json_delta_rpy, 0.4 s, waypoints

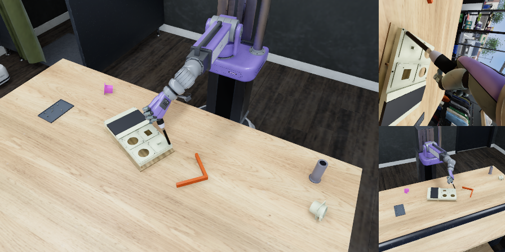R 708 -54 160, 15 -77 -62, 94 31 -16, 0, tips 36 65 102, 19 31 74, 6 29 74, -8 26 70, -18 29 64. Base. Camera 1429 524 1021, -63 -33 -71, -47 88 1

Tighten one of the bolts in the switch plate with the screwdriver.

{"arm": {"position": {"x": 0.3, "y": -0.7, "z": 8.0}, "rotation": {"roll": -0.3, "pitch": 0.5, "yaw": 0.0}, "thumb": {"thumb_x": -1.9, "thumb_y": 3.4, "thumb_z": -1.7}, "index": {"index_x": 0.2, "index_y": 0.1, "index_z": -18.0}, "middle": {"middle_x": -0.5, "middle_y": -0.1, "middle_z": -0.3}, "ring": {"ring_x": -0.2, "ring_y": -0.3, "ring_z": -1.1}, "little": {"little_x": 2.7, "little_y": 0.1, "little_z": -2.8}}}
